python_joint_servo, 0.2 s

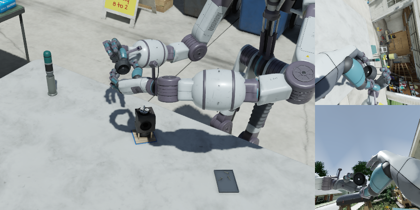R joints 19 11 8 90 127 -50 -63, 705 -192 330, 45 89 -5, 46 -18 87, 84, tips 21 6 153, 34 110 155, 9 110 154. L joints 72 31 -77 78 136 -36 40, 740 -111 339, -40 -92 0, -79 34 50, 54, tips 22 -19 153, 34 -94 155, 9 -93 154. Torso joints 563. Base. Camera 1482 913 1112, -54 -59 -60, -76 64 5
right.servo_j([0.339, 0.198, 0.138, 1.576, 2.210, -0.872, -1.098])
right.gripper.move(0.084)
right.move_thumb(0.021, 0.006, 0.153)
right.move_index(0.034, 0.110, 0.155)
right.move_middle(0.009, 0.110, 0.154)
left.servo_j([1.255, 0.539, -1.342, 1.363, 2.369, -0.628, 0.705])
left.gripper.move(0.054)
left.move_thumb(0.022, -0.019, 0.153)
left.move_index(0.034, -0.094, 0.155)
left.move_middle(0.009, -0.093, 0.154)
torso.move(0.563)
base.move(0.000, 0.000, 0.000)

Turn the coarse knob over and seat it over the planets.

right.servo_j([0.326, 0.244, 0.091, 1.597, 2.112, -0.780, -1.108])
right.move_thumb(0.021, 0.005, 0.153)
right.move_middle(0.009, 0.111, 0.154)
left.servo_j([1.245, 0.546, -1.324, 1.343, 2.375, -0.662, 0.674])
left.gripper.move(0.040)
left.move_thumb(0.022, -0.030, 0.152)
left.move_index(0.033, -0.089, 0.153)
left.move_middle(0.009, -0.088, 0.153)
